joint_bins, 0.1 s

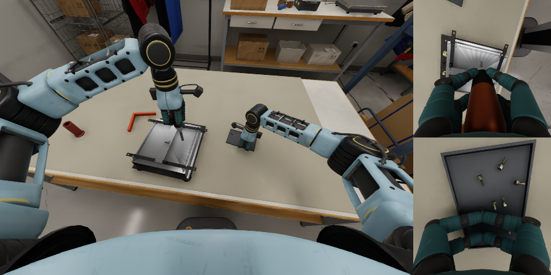R joints 60 37 -81 79 68 -77 70, 511 -202 -6, 0 -1 -100, 89 -46 0, 0, tips 19 -5 107, 19 5 107, -19 6 108, -19 -6 108. L joints 89 35 -75 105 94 -103 71, 434 99 265, -2 -1 -100, -100 0 2, 11, tips 20 14 130, 19 -13 130, -19 -4 129, -19 6 130. Torso joints 682. Base. Head 0 55. Camera 127 0 611, 57 0 -82, 0 -100 0

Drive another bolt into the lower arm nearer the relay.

128 128 128 128 128 128 128 0 128 129 128 128 127 128 128 127 128 128 129 128 128 128 128 128 128 128 128 0 128 128 128 128 128 128 128 128 127 128 128 127 128 128 128 128 128 128
